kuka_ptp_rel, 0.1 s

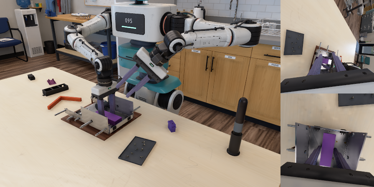R joints 82 -6 -104 76 85 -76 -11, 404 94 32, 0 -1 -100, 100 8 0, 56. L joints 89 89 -90 124 108 -48 -118, 439 251 227, 41 -57 -71, 41 -58 70, 41. Torso joints 353. Base. Camera 990 831 577, -67 -61 -42, -67 75 -1

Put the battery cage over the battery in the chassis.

R: PTP_REL {A1 0.37, A2 0.12, A3 0.33, A4 0.34, A5 0.22, A6 -0.37, A7 0.10}
